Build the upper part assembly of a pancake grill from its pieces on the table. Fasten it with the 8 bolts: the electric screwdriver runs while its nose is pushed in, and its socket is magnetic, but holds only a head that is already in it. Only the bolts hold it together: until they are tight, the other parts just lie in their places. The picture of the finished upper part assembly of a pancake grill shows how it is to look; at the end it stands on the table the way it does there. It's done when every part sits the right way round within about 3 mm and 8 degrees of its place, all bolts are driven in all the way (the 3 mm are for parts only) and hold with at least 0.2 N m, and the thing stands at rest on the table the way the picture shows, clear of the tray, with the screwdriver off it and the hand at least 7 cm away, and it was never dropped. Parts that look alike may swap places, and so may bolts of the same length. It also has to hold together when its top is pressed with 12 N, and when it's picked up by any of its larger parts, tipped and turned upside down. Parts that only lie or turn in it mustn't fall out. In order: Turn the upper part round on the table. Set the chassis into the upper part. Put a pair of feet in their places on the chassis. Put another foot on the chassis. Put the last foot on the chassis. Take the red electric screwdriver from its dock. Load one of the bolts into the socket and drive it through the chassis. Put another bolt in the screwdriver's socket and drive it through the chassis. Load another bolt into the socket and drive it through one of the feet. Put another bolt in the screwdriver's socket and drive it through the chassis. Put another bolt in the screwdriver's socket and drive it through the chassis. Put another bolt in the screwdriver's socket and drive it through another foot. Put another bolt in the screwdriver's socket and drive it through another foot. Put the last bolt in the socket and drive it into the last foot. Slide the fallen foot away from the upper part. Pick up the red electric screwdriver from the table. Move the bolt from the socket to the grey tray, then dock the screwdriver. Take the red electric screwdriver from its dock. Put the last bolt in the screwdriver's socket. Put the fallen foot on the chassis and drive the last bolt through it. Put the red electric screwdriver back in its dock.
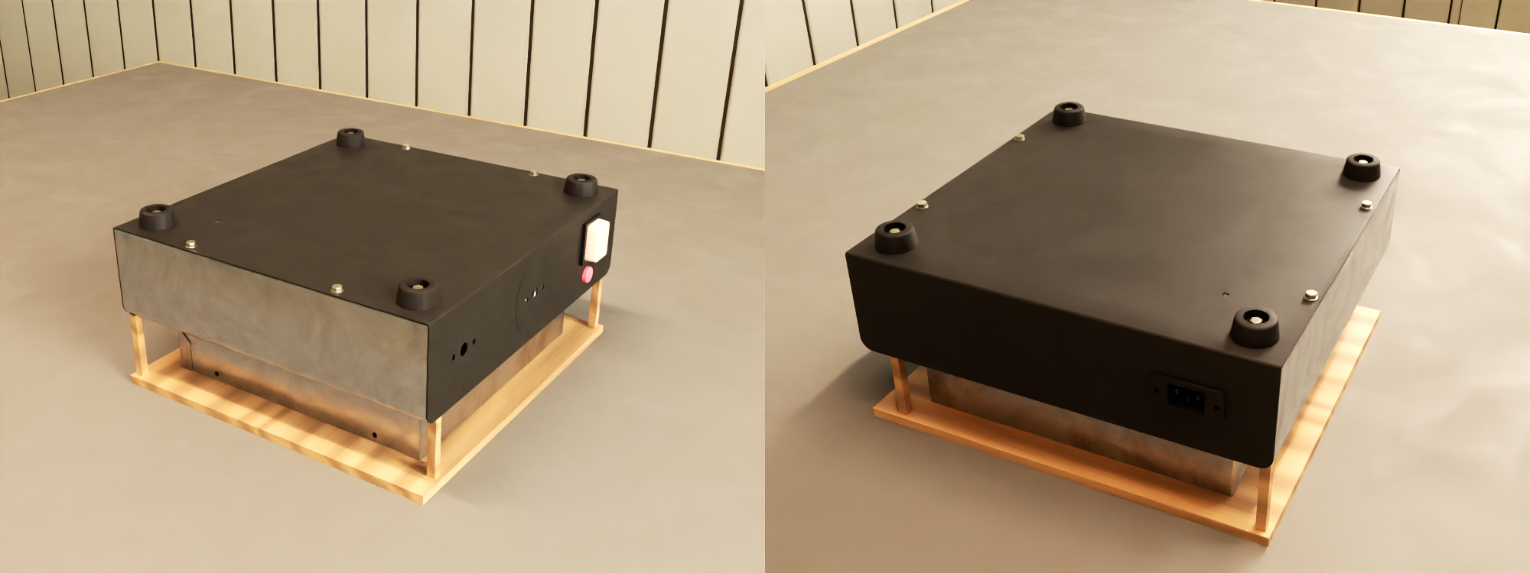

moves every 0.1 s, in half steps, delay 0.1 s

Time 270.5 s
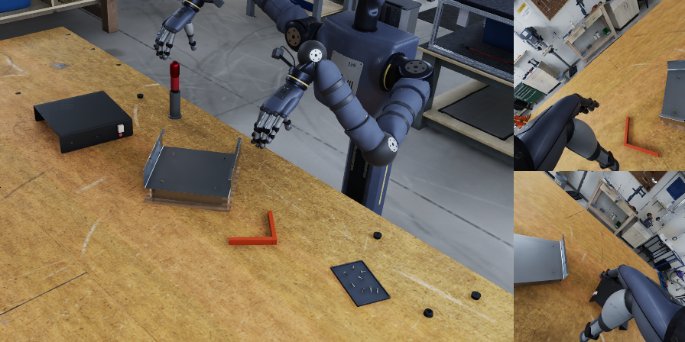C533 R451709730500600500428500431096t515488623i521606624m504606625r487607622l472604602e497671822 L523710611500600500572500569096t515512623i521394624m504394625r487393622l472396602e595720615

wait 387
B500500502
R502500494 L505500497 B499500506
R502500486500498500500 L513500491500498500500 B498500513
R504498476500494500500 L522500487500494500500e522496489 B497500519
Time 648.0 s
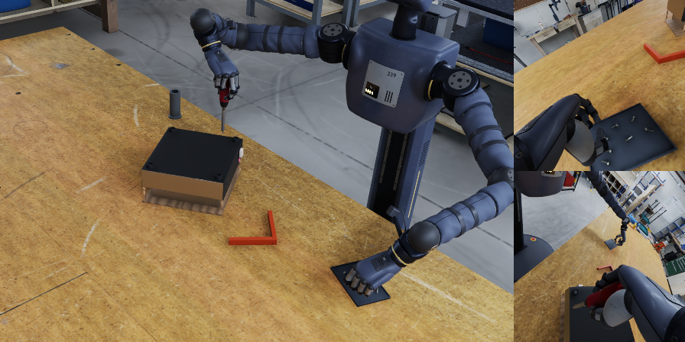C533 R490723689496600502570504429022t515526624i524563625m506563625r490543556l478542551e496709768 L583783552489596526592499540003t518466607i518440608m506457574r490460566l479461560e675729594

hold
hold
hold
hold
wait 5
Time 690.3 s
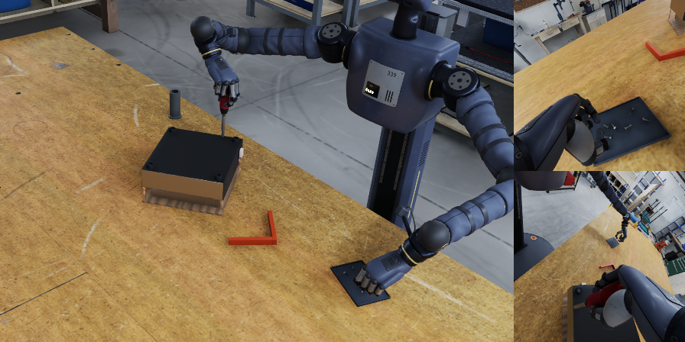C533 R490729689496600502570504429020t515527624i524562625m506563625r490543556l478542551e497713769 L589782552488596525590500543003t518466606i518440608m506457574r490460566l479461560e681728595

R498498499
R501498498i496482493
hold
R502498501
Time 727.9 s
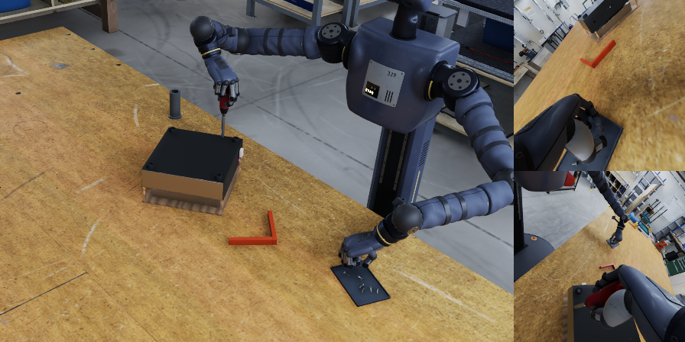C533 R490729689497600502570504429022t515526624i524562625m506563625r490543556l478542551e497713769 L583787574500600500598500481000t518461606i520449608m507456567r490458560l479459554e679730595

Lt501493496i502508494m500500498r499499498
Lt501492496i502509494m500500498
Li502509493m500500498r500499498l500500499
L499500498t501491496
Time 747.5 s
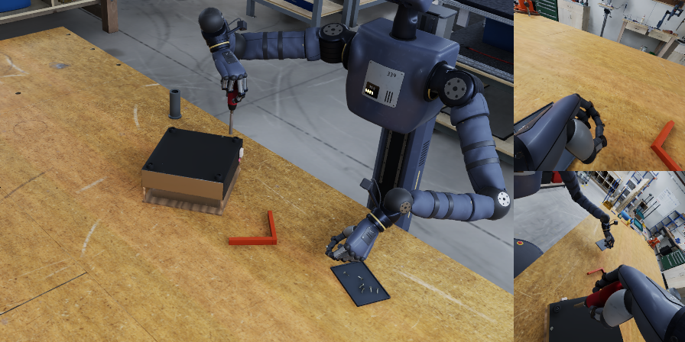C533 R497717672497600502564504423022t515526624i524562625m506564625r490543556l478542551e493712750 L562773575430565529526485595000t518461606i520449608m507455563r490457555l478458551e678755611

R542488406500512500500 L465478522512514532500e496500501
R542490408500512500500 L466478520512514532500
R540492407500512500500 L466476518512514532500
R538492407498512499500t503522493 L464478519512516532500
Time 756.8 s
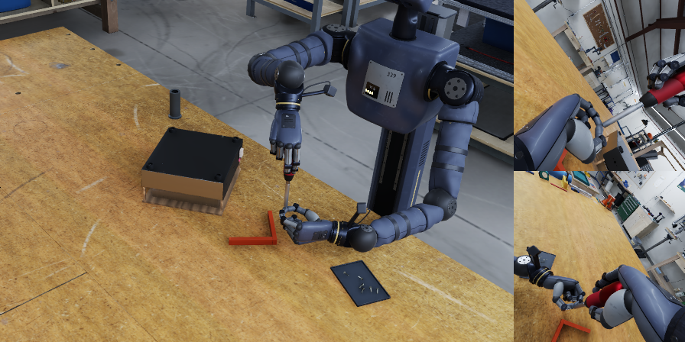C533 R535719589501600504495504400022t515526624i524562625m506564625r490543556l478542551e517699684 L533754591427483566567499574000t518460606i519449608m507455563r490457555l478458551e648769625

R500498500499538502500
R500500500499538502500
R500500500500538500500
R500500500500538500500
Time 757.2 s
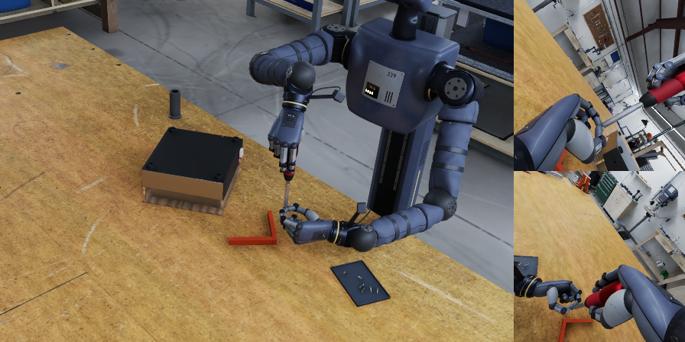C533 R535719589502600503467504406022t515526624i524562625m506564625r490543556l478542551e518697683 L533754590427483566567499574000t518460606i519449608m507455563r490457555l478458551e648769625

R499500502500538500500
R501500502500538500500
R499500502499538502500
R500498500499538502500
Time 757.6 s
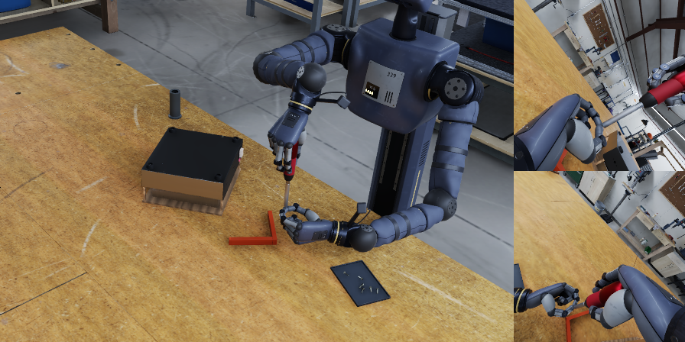C533 R534719589503600503442504419022t515526624i524562625m506564625r490543556l478542551e521696681 L533754591427483566567499574000t518460606i519449608m507455563r490457555l478458551e648769625

R500498500500538500500e518484486
R500500500500534500500e518478488 Le502498501
R501500502500530500500e515474492
R499500502500522500500
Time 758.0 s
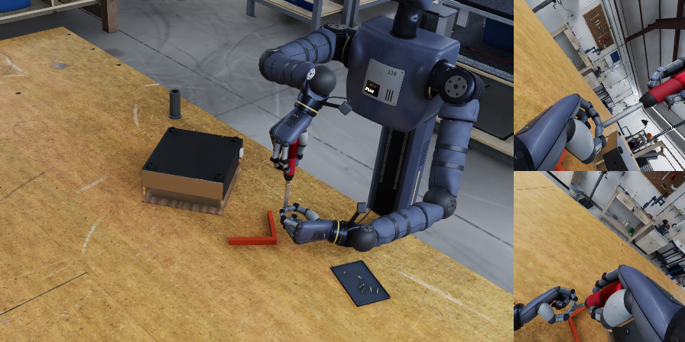C533 R534720589504600502423504437022t514526624i524562625m506564625r490543556l478542551e525692678 L533754591427483566567499574000t518460606i519449608m507455563r490457555l478458551e648768626

R500496500499514502500t503522493e509480496
R500500500499508502500
hold
hold
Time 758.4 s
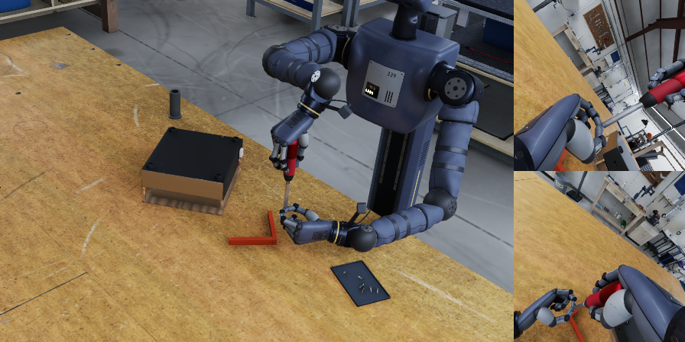C533 R534719589503600502417504445022t515526624i524562625m506564625r490543556l478542551e527689677 L533754591427483566567499574000t518460606i519449608m507455563r490457555l478458551e648769625

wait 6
Rt503523493
Rm500491497
hold
hold
Rt504523493
Ri498490497
hold
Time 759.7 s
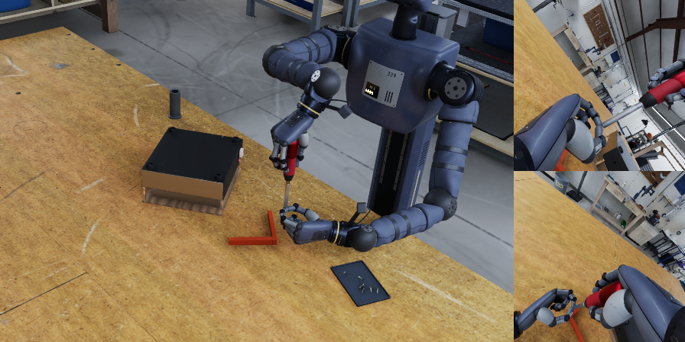C533 R534719589503600502417504444022t515526624i524562625m507563625r490543556l478542551e527689677 L533754590427483566567499574000t518460606i519449608m507455563r490457555l478458551e648769625

hold
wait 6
Rm499491496
hold
hold
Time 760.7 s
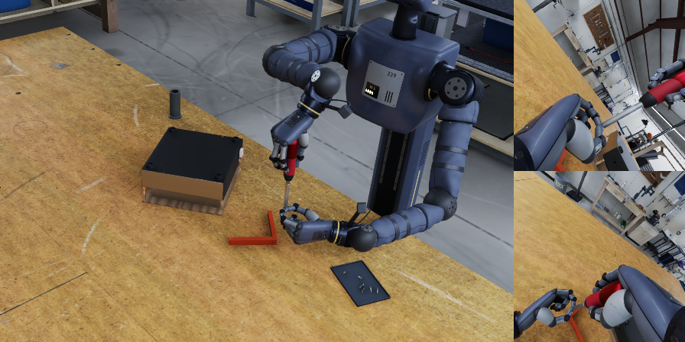C533 R534719589503600502417504444022t515526624i524562625m506563625r490543556l478542551e527689677 L533754590427483566567499574000t518460606i519449608m507455563r490457555l478458551e648769625

hold
Rt503523493
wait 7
Rt502523493 Li504517487
Lt503485490i503513490
Lt501495497i501505497
Lt500501500i500499500
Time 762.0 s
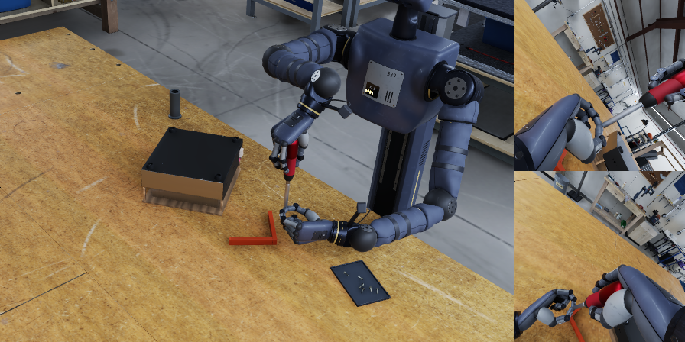C533 R534719589503600502417504444022t515526624i524562625m506563625r490543556l478542551e527689677 L533754591427483566567499574000t517460606i519449608m507455563r490457555l478458551e648769625

Lt500502500i500498500
Lt500504500i500497500
Lt500505500i500496500
Li499492500m500501505r500502504l500501504
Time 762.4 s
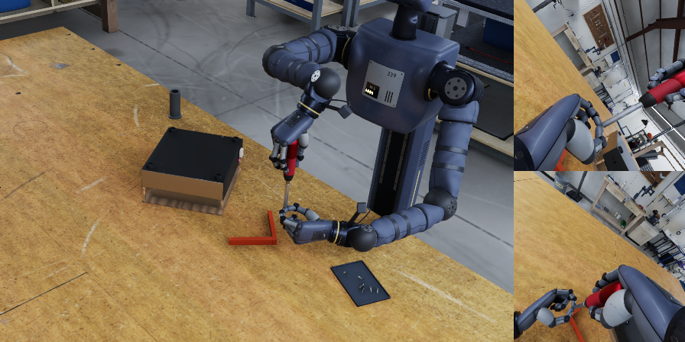C533 R534719589503600501417503445022t515526624i524562625m506563625r490543556l478542551e527689677 L533754591427483566567499574000t517462606i519447608m507455563r490457555l478458551e648769625

Li498492500m500502507l500501503
Li498493500m499502508r500502507l501502506
Li500499500m499500506r500501504l500501502
Li500502500r500500504l501502503
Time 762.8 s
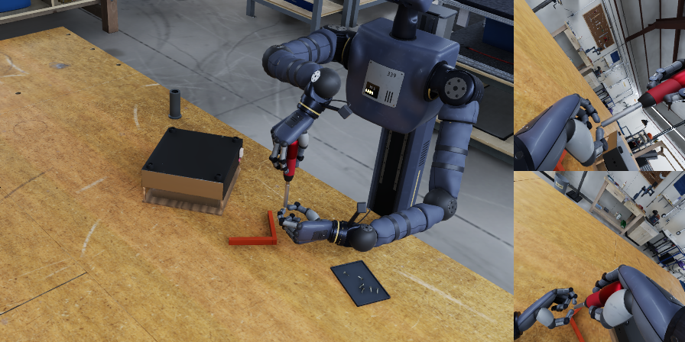C533 R534720589503600501417503444022t515526624i524563625m506563625r490543556l478542551e527689677 L533753591427483566567500574003t517466606i518439608m507457570r490459560l478460554e648769625

R501496502 Lr500500502l501501503
R501492502t502522493e499484504 Lm500500502r500500502
R499484502 L502502499r500500502
R497476503e501476504 L507502496
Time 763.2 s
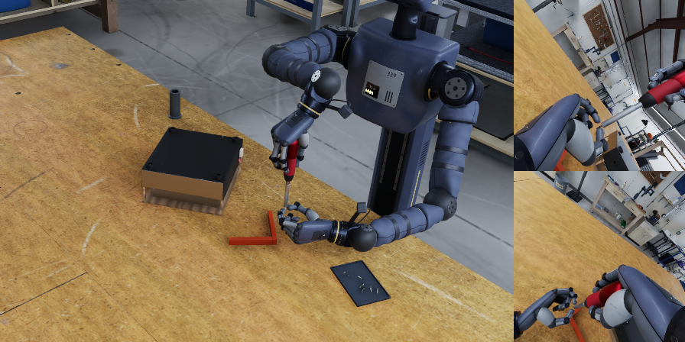C533 R534719589503600501417503444022t515526624i524563625m506563625r490543556l478542551e527688677 L533754591427483566567499574003t517466606i518440608m506457573r490459564l479462558e648769625

R489474509 L516502488r500501501l500499501
R473474515 L524504482498500499500
R453484527 L530508475495500495500
R437492534 L535512472491500489500
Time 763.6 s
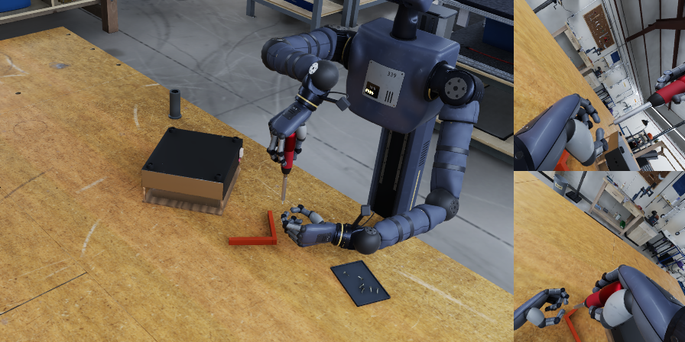C533 R531715591503600501417503444022t515526624i524563625m506563625r490543556l478542551e525684679 L536754588427483566567500574002t517466606i518440608m506457574r490460566l479461560e650769625

R422500543e447502548 L537514473486500484500
R414502547 L537516477481500478500
R410504548 L539518480478498475500
R410506548 L540518482476498473500
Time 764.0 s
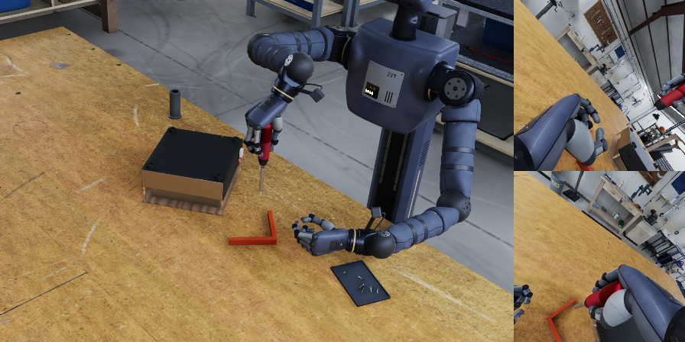C533 R516714599503600501417503444022t515526624i524563625m506563625r490543556l478542551e514685689 L544758582425499566566499575002t517466606i518440608m506457574r490460566l479461560e657766619

R412508548 L540518482475500470500e554460461
R413508546 L536518481475500470500
R413508545 L536518483475500470500
R411510546 L537520485474500472500
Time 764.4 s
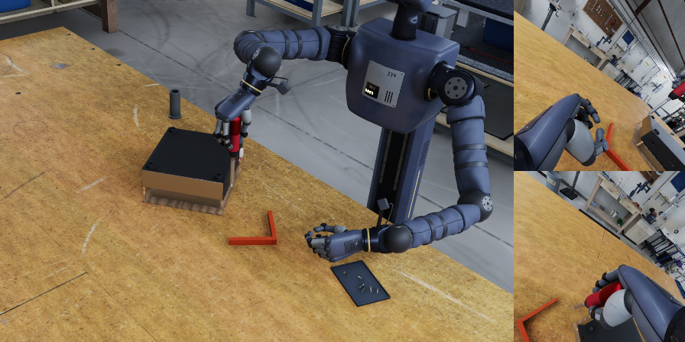C533 R496716609503600501417503444022t515526624i524563625m506563625r490543556l478542551e505688700 L552763578427526564566499576002t517466606i518440608m506457574r490460566l479461560e668758612

R412508548 L536518483474498472500
R416506549 L536520483475498470500
R416506549 L536520483475500470500
R414508549 L536520483475500470500
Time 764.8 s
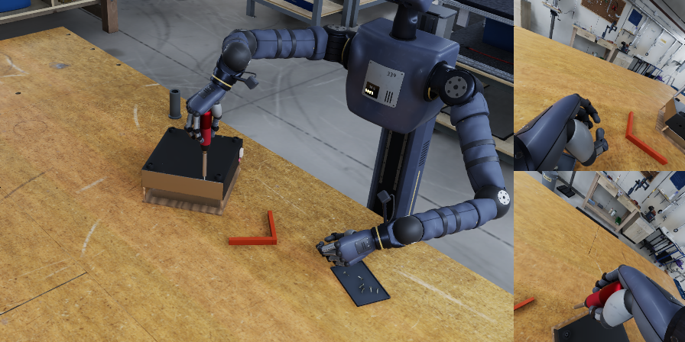C533 R477719619503600501417504444022t515526624i524563625m506563625r490543556l478542551e499692710 L560769574435552555564499576002t517466606i518440608m506457574r490460566l479461560e676750607

R414508549 L535520485475500470500
R418508548e489502532 L535518487474500472500
R429508541501500502500 L535520487475500470500e516472488
R443504532 L535520485475498470500
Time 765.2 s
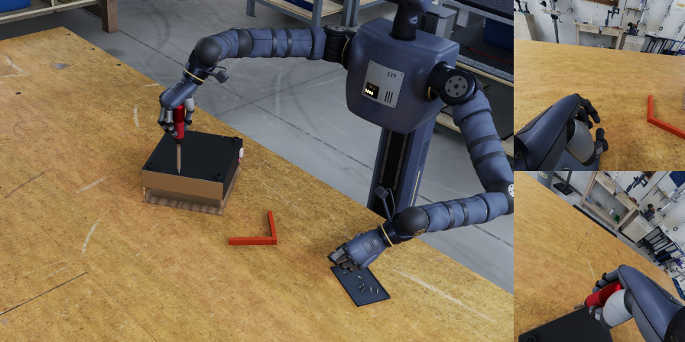C533 R459721629504600502417504444022t515526624i524563625m506563625r490543556l478542551e496694718 L568774570449574544564499577002t517466606i518440608m506457574r490460566l479461560e681745603

R464500519 L536518483474498472500
R480502513 L537526487477500471500
R493498504 L531520486478500473500
R498498501 L528516489481500478500
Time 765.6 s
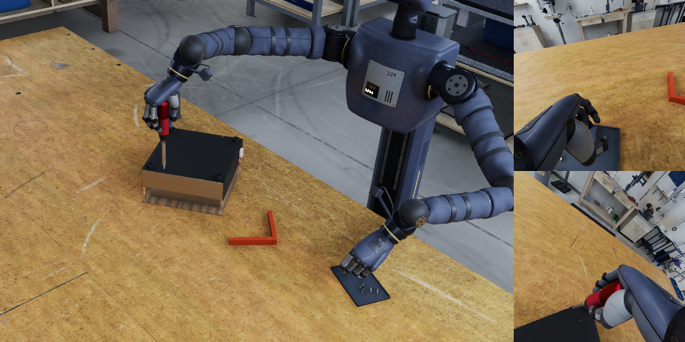C533 R450722634503600502417504444022t515526624i524563625m506563625r490543556l478542551e495693721 L577780567467590528563499577002t517466606i518440608m506457574r490460566l479461560e684740602

L521512493486500484500
L514506495491500489500
hold
L502500501
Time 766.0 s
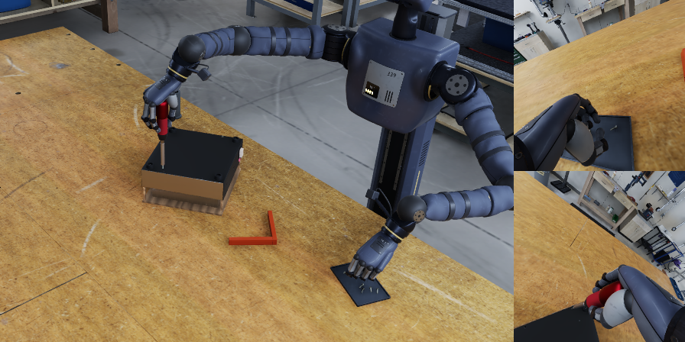C533 R449722634503600502417503444022t515526624i524563625m506563625r490543556l478542551e495693721 L582783564478596518563500578002t517466606i518440608m506457574r490460566l479461560e684739601

hold
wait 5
Rt501522493
hold
hold
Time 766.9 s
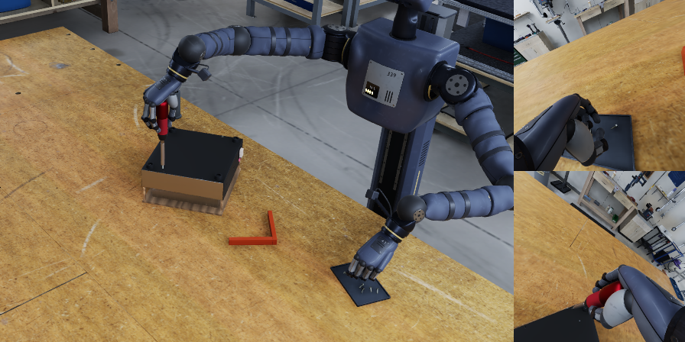C533 R449722634502600502417503444022t515526624i524562625m506563625r490543556l478542551e495693721 L582783564479596518563500577002t517466606i518440608m506457574r490460566l479461560e684738601

Rt502522493
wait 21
R502498501
R502502501
R502506501
R502508501
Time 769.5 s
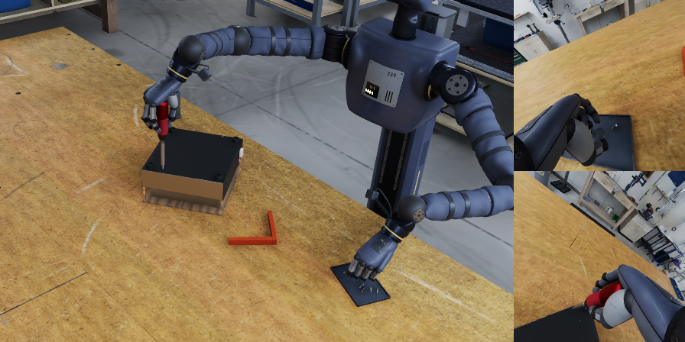C533 R450723634502600502417503444022t515526624i524562625m506563625r490543556l478542551e495693721 L582783564479596518563500577002t517466606i518440608m506457574r490460566l479461560e684738601

R502508501
R502508501
R502506501
R500502500
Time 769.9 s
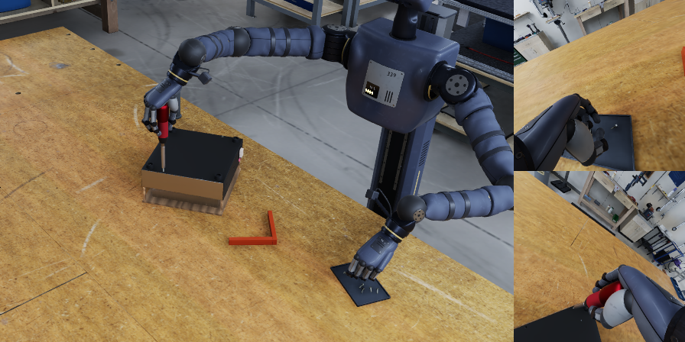C533 R450725634502600502417503444022t515526624i524562625m506563625r490543556l478542551e495695721 L582783564479596518563500577002t517466606i518440608m506457574r490460566l479461560e684738601

R500500500
R500500500
hold
hold
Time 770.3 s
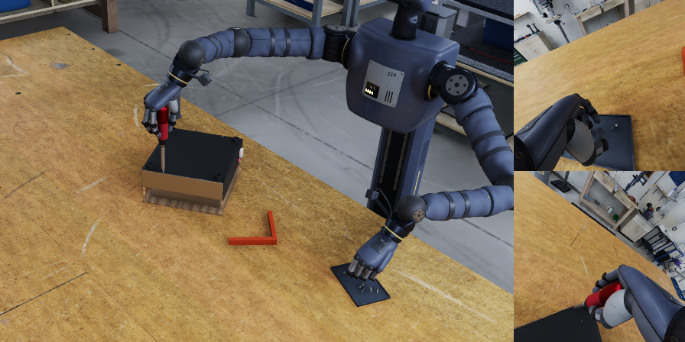C533 R450726634502600502417503444022t515526624i524562625m506563625r490543556l478542551e495695721 L582783564479596518563500577002t517466606i518440608m506457574r490460566l479461560e684738601

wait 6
R502498501
R500500500
R498502501
R500504500
R500504500
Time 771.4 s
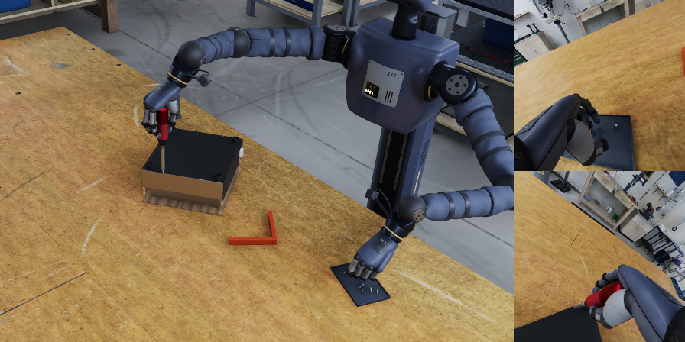C533 R449726634503600502417503444022t515526624i524562625m506563625r490543556l478542551e495695721 L582783564479596518563500577002t517466606i518440608m506457574r490460566l479461560e684738601

R500502500
hold
R502502501
hold
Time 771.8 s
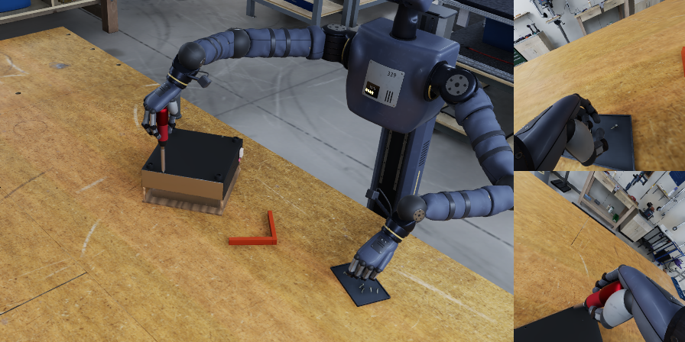C533 R449727634503600502417504444021t515526624i524562625m506563625r490543556l478542551e495696721 L582783564479596518563500577002t517466606i518440608m506457574r490460566l479461560e684738601

hold
hold
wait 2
R496502499 L500500500
R493502496
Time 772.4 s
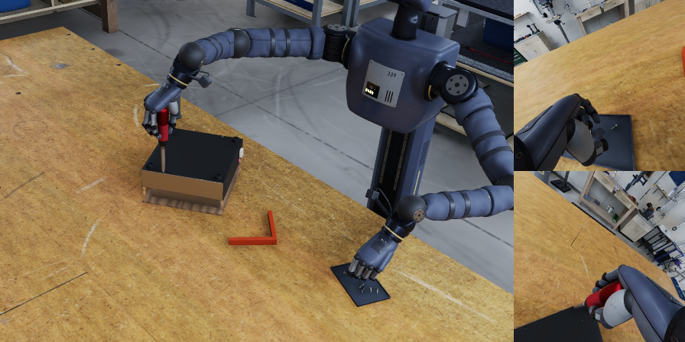C533 R450727634502600502417503444021t515526624i524562625m506563625r490543556l478542551e495696721 L582783564479596518563500577002t517466606i518440608m506457574r490460566l479461560e684738601

R499502498
R509500505
R506500508
R493500504
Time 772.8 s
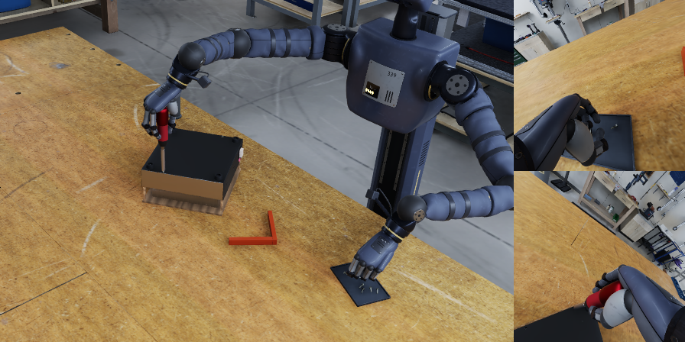C533 R450727634503600503417504444021t515526624i524562625m506563625r490543556l478542551e495696721 L582783564479596518563500577002t517466606i518440608m506457574r490460566l479461560e684738601

R492502500i498489496
R504502493
R508502494500500500500
R502502501
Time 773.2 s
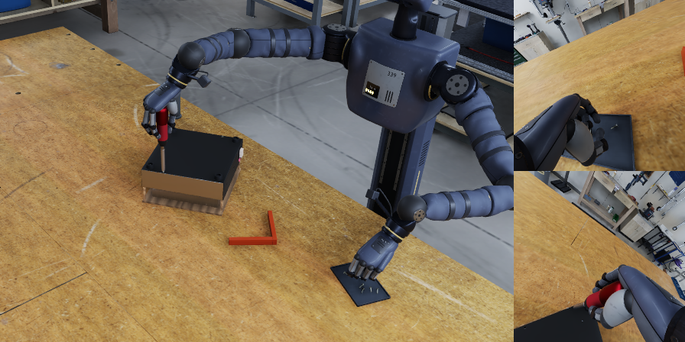C533 R450727634503600502417503444021t515526624i524562625m506563625r490543556l478542551e495696721 L582783564479596518563500578002t517466606i518440608m506457574r490460566l479461560e684738601

R497502503
hold
hold
hold
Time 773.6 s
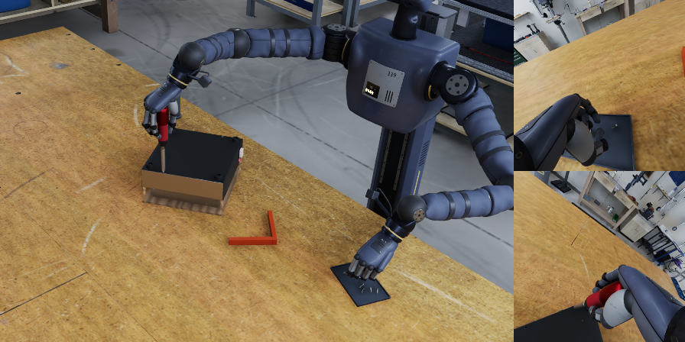C533 R450727634503600502417503444021t514526624i524562625m506563625r490543556l478542551e495696721 L582783564479596518563500577002t517466606i518440608m506457574r490460566l479461560e684738601

hold
hold
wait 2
Rt503522493
hold
